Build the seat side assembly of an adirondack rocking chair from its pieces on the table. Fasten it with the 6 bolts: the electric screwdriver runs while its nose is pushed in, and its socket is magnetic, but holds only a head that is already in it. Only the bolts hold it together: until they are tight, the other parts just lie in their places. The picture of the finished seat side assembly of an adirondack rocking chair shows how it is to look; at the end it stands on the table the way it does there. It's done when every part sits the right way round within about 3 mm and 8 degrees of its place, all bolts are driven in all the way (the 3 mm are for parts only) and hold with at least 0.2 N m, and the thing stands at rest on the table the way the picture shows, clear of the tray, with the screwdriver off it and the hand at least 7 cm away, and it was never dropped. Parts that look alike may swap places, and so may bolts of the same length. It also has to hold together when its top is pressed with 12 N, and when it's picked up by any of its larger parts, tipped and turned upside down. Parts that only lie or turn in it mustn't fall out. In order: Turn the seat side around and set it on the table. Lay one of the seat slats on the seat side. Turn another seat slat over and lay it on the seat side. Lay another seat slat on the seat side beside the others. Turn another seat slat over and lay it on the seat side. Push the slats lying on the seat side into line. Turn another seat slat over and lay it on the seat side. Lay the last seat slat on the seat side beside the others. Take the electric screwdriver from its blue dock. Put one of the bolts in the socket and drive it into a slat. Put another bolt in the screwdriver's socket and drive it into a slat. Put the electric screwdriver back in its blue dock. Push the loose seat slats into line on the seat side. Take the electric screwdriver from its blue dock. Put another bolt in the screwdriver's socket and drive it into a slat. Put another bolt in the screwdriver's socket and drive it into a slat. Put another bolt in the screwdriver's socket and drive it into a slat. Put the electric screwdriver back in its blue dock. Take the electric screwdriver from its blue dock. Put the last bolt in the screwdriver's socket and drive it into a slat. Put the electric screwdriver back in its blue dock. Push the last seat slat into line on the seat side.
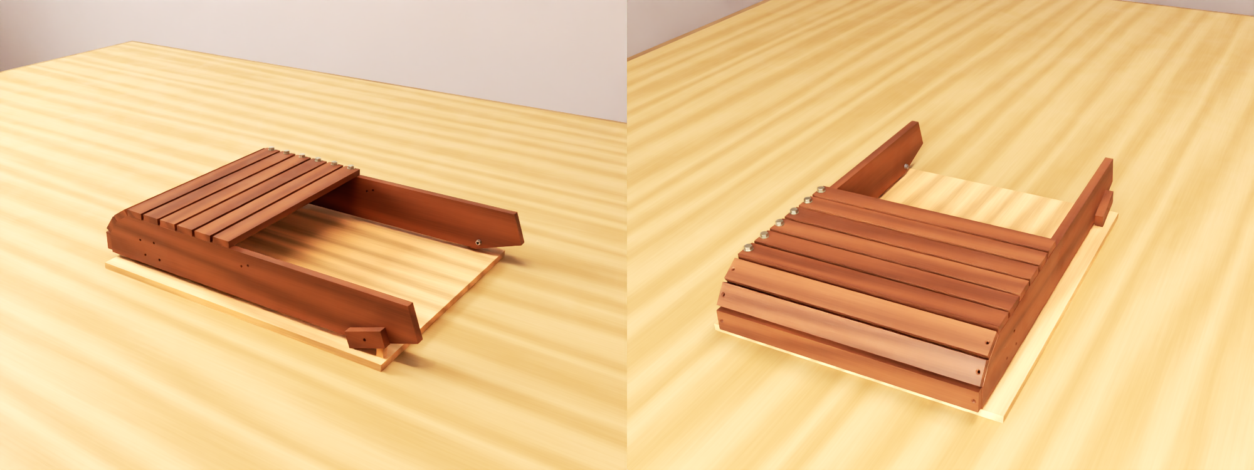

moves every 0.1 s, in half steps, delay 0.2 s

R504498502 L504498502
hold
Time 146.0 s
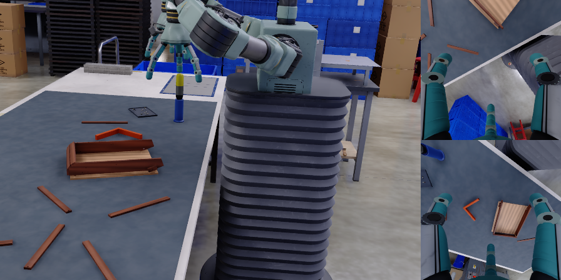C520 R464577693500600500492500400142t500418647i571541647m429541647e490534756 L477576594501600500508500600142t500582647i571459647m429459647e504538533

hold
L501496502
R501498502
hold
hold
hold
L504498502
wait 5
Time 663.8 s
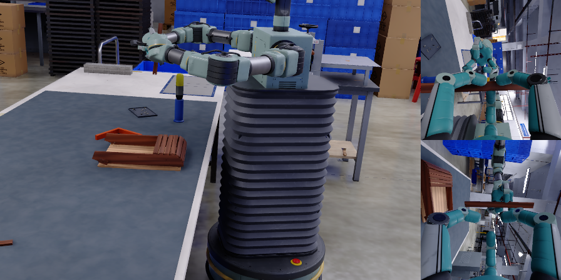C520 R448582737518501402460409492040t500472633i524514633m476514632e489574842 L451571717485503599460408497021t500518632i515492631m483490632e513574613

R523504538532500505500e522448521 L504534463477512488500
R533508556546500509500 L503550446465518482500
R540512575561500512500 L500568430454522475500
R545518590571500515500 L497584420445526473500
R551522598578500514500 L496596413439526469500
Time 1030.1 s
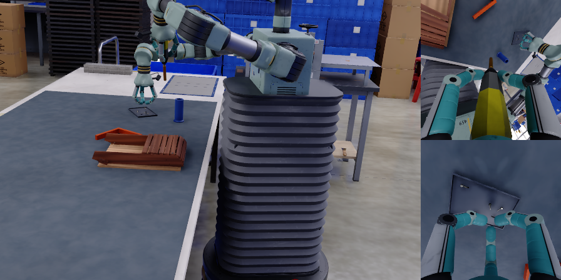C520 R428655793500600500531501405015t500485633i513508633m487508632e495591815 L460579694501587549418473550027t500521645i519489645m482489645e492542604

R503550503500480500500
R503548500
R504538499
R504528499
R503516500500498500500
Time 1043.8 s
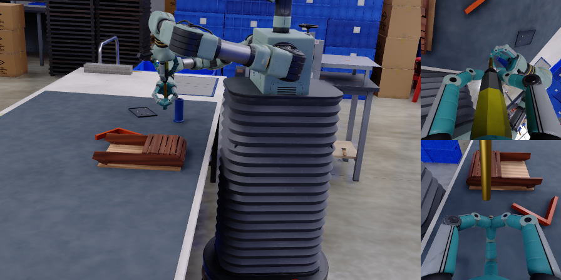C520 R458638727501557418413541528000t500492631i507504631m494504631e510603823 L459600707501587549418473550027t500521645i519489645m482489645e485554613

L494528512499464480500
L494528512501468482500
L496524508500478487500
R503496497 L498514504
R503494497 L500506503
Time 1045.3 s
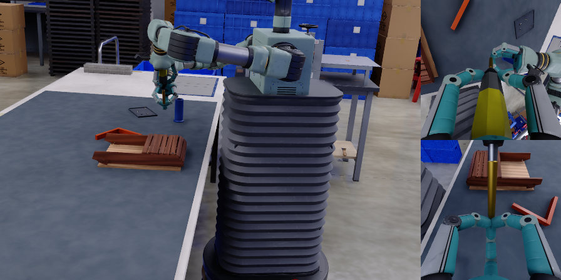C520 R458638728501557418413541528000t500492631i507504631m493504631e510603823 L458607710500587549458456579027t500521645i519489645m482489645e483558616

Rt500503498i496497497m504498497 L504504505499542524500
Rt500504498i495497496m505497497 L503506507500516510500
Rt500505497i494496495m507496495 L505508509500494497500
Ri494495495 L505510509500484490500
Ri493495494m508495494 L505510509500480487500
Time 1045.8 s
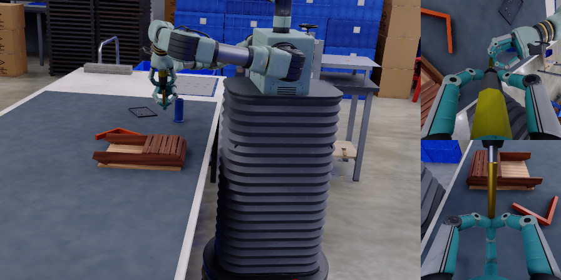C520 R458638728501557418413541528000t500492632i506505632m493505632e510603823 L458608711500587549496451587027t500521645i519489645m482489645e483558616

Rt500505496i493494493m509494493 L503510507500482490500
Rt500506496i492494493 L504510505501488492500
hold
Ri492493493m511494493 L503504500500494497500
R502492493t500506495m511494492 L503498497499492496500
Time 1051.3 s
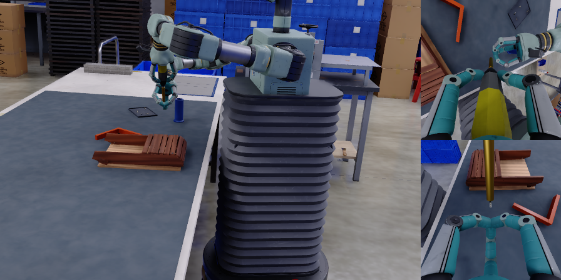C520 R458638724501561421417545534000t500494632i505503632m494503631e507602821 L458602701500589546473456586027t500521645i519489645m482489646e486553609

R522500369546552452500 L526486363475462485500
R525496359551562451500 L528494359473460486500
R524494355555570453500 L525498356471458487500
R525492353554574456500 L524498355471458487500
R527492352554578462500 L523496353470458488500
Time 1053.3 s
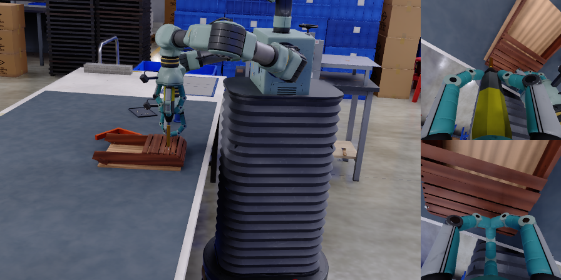C520 R470648662500599489527511596000t500494632i505503632m494503631e470594739 L470614629501600499414501551027t500521645i519489645m482489646e514546575

hold
hold
hold
hold
hold
hold
hold
hold
hold
hold
hold
hold
hold
hold
hold
hold
hold
hold
hold
hold
hold
hold
hold
hold
hold
hold
hold
hold
hold
hold
hold
hold
hold
hold
hold
hold
hold
hold
hold
hold
hold
hold
hold
hold
hold
hold
hold
Lm532521474
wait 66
L501496502
L501498502
L501502502
L500504503
L498508504
L497508505
L497508505
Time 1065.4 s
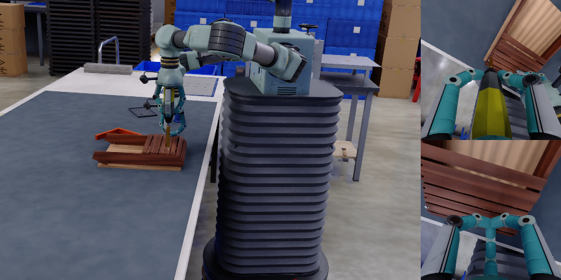C520 R470648662500599489527511596000t500494632i505503632m494503631e470594739 L470615629501600499414501551027t500521645i519489645m482489646e513547575

L498504504
L500502503
L500500503
L501500502
hold
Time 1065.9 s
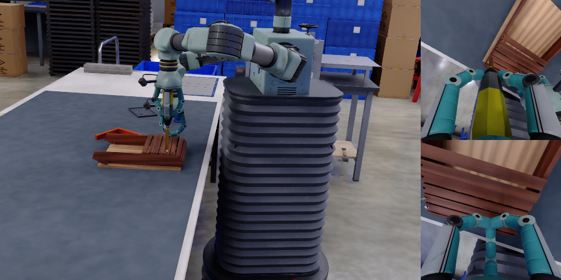C520 R470648662500599489527511596000t500494632i505503632m494503631e470594739 L469618629501600499414501551027t500521645i519489645m482489646e512548576

L503498500
L504498502
L504498502
L504498502
L503498503
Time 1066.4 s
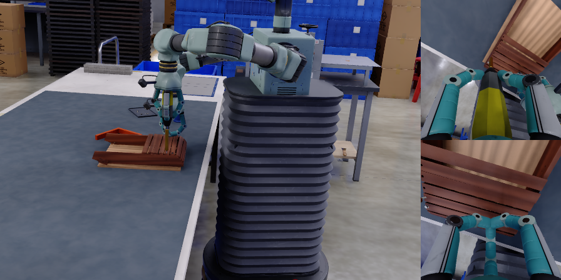C520 R470648662500599489527511596000t500494632i505503632m494503631e470594739 L469618629501600499414501551027t500521645i519489645m482489646e512548575

L503500503
hold
L501500504
L501500504
hold
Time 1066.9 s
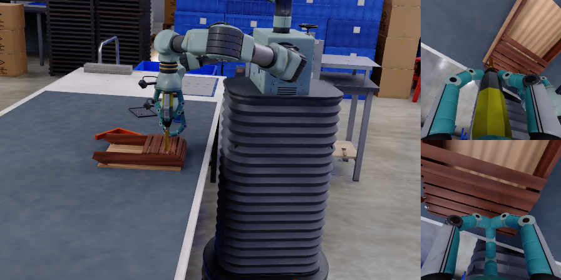C520 R470648662500599489527511596000t500494632i505503632m494503631e470594739 L469619629501600499414501551027t500521645i519489645m482489646e512549575

L503498503
L503498503
hold
L501500502
L501494502
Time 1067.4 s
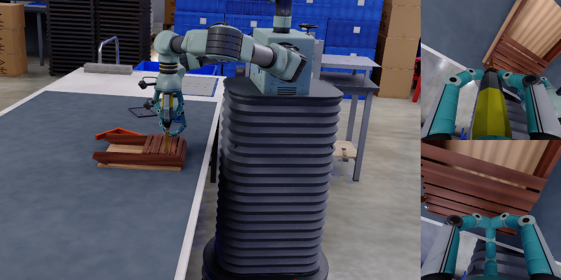C520 R470648662500599489527511596000t500494632i505503632m494503631e470594739 L469620629501600499414501551027t500521645i519489645m482489646e512549576

hold
hold
hold
hold
hold
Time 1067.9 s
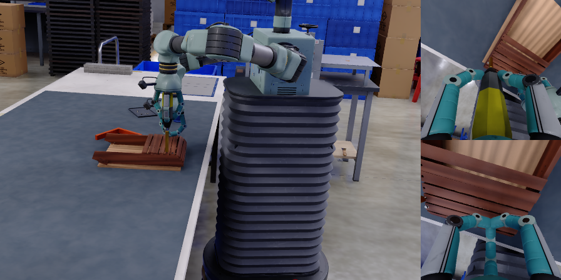C520 R470648662500599489527511596000t500494632i505503632m494503631e470594739 L469620629501600499414501551027t500521645i519489645m482489646e512549576

L503496503
L501498502
hold
hold
hold
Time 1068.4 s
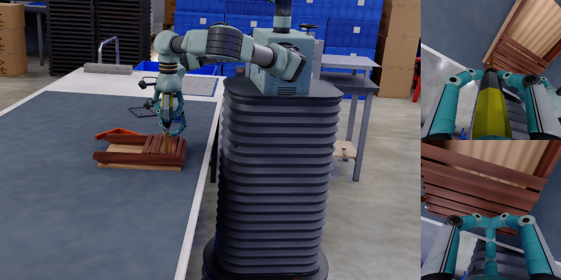C520 R470648662500599489527511596000t500494632i505503632m494503631e470594739 L469620629501600499414501551027t500521645i519489645m482489646e512549576

hold
hold
Li468521476
hold
hold
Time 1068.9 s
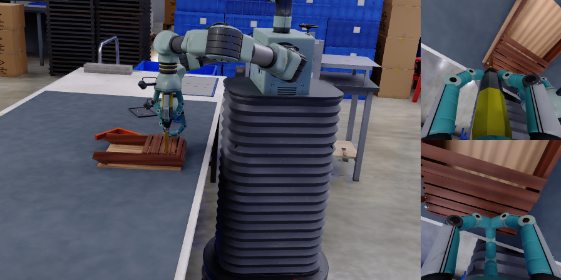C520 R470648662500599489527511596000t500494632i505503632m494503631e470594739 L469620629501600499414501551027t500521645i519489645m482489646e512549576

hold
hold
hold
hold
hold
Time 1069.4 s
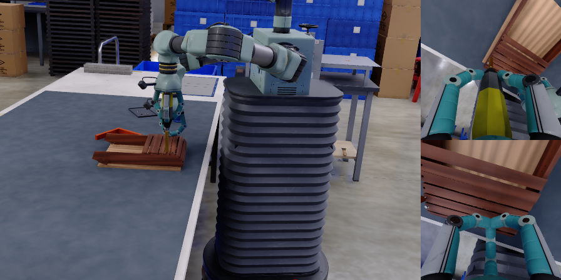C520 R470648662500599489527511596000t500494632i505503632m494503631e470594739 L469620629501600499414501551027t500521645i519489645m482489646e512549576

hold
hold
hold
hold
hold
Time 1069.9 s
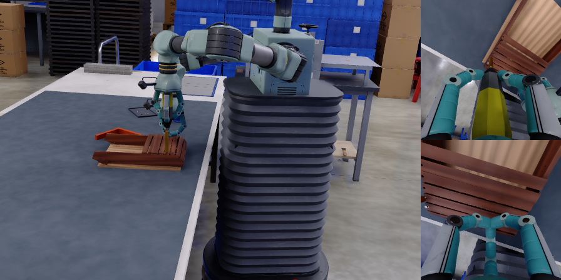C520 R470648662500599489527511596000t500494632i505503632m494503631e470594739 L469620629501600499414501551027t500521645i519489645m482489646e512549576

hold
hold
hold
hold
hold
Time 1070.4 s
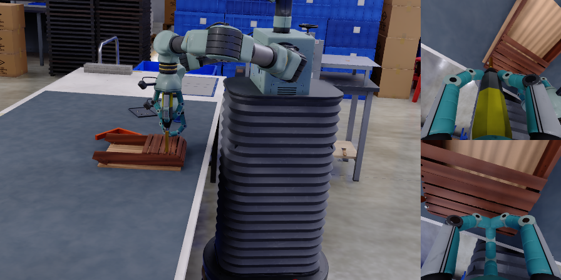C520 R470648662500599489527511596000t500494632i505503632m494503631e470594739 L469620629501600499414501551027t500521645i519489645m482489646e512549576

hold
hold
hold
hold
hold
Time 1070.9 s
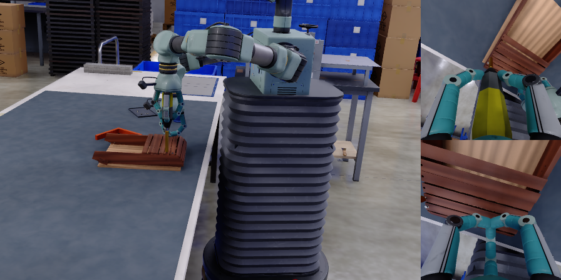C520 R470648662500599489527511596000t500494632i505503632m494503631e470594739 L469620629501600499414501551027t500521645i519489645m482489646e512549576

hold
hold
hold
hold
hold
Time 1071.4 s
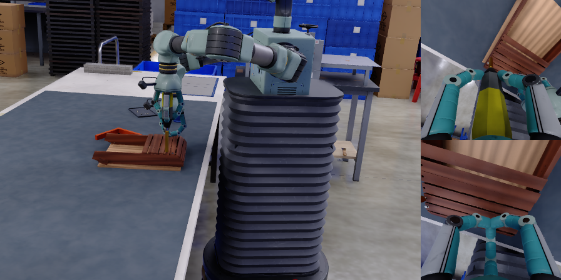C520 R470648662500599489527511596000t500494632i505503632m494503631e470594739 L469620629501600499414501551027t500521645i519489645m482489646e512549576

hold
hold
hold
hold
hold
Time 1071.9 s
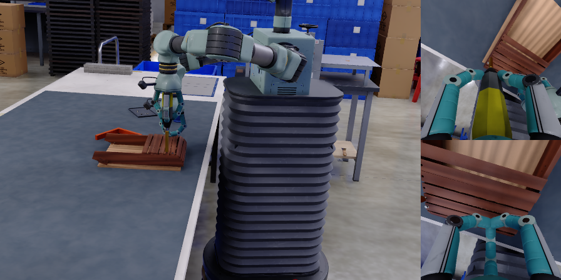C520 R470648662500599489527511596000t500494632i505503632m494503631e470594739 L469620629501600499414501551027t500521645i519489645m482489646e512549576

hold
hold
hold
hold
hold
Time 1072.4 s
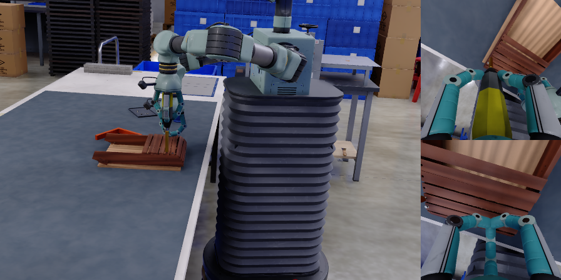C520 R470648662500599489527511596000t500494632i505503632m494503631e470594739 L469620629501600499414501551027t500521645i519489645m482489646e512549576

hold
hold
hold
hold
hold
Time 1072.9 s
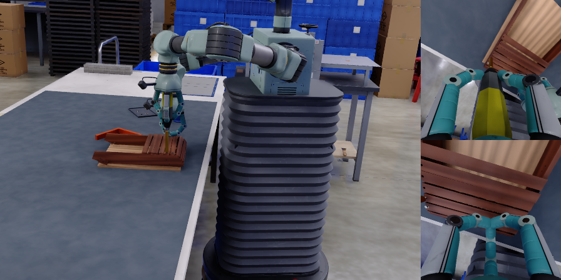C520 R470648662500599489527511596000t500494632i505503632m494503631e470594739 L469620629501600499414501551027t500521645i519489645m482489646e512549576

hold
hold
hold
hold
hold
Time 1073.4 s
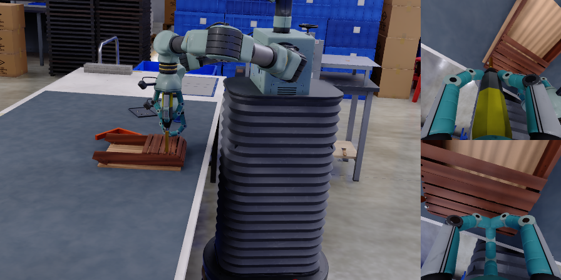C520 R470648662500599489527511596000t500494632i505503632m494503631e470594739 L469620629501600499414501551027t500521645i519489645m482489646e512549576

hold
hold
hold
hold
L503496503
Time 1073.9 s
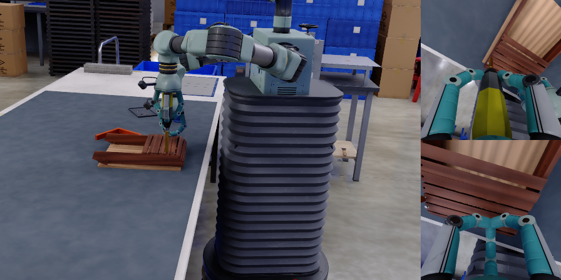C520 R470648662500599489527511596000t500494632i505503632m494503631e470594739 L469620629501600499414501551027t500521645i519489645m482489646e512549576

L503494503
L501492504
hold
hold
L500494503
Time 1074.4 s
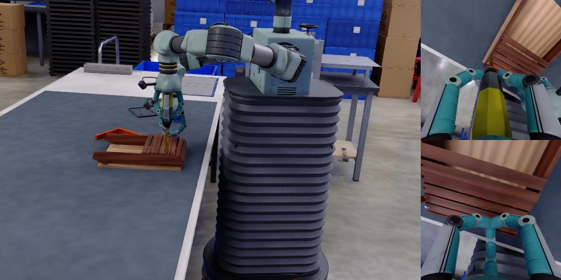C520 R470648662500599489527511596000t500494632i505503632m494503631e470594739 L469620629501600499414501551027t500521645i519489645m482489646e512549576

L501496502
L501498502
L503500503
hold
L503500503
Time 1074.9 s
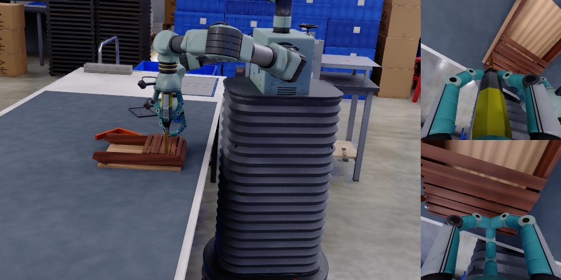C520 R470648662500599489527511596000t500494632i505503632m494503631e470594739 L469619629501600499414501551027t500521645i519489645m482489646e512549576

hold
hold
hold
L503500500
hold
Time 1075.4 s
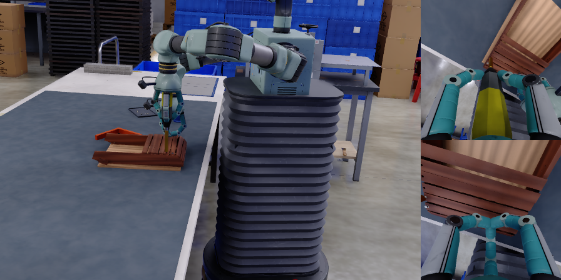C520 R470648663500599489527511596000t500494632i505503632m494503631e470594739 L469619630500600499414501551027t500521645i519489645m482489646e512549576

hold
hold
hold
hold
hold
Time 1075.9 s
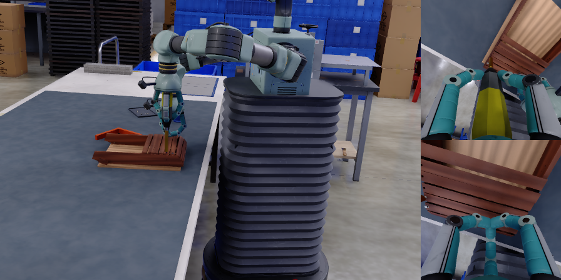C520 R470648662500599489527511596000t500494632i505503632m494503631e470594739 L469619629500600499414501551027t500521645i519489645m482489646e512549576

hold
hold
hold
hold
hold
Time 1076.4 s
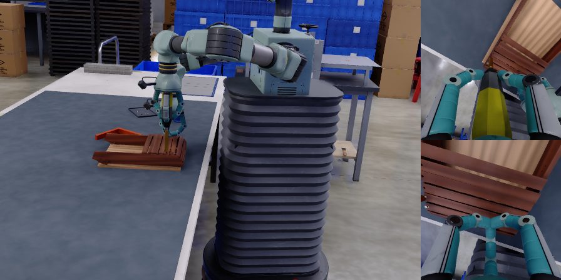C520 R470648662500599489527511596000t500494632i505503632m494503631e470594739 L469620629500600499414501551027t500521645i519489645m482489646e512549576

hold
hold
hold
hold
hold
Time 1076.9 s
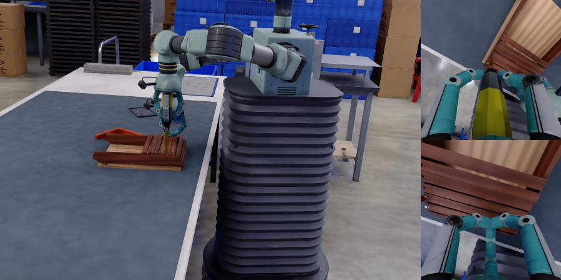C520 R470648662500599489527511596000t500494632i505503632m494503631e470594739 L469620629500600499414501551027t500521645i519489645m482489646e512549576

hold
hold
hold
hold
hold
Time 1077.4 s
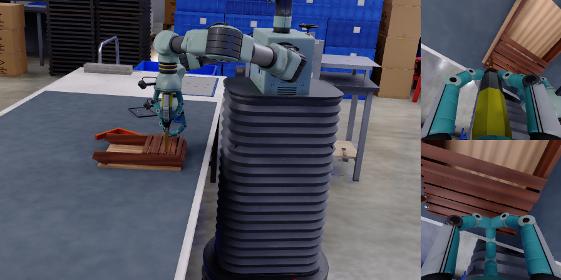C520 R470648662500599489527511596000t500494632i505503632m494503631e470594739 L469620629500600499414501551027t500521645i519489645m482489646e512549576

hold
hold
hold
hold
hold
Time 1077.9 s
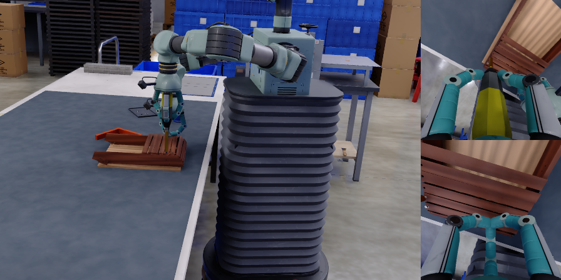C520 R470648662500599489527511596000t500494632i505503632m494503631e470594739 L469620629500600499414501551027t500521645i519489645m482489646e512549576

Lm533522473
hold
hold
hold
hold
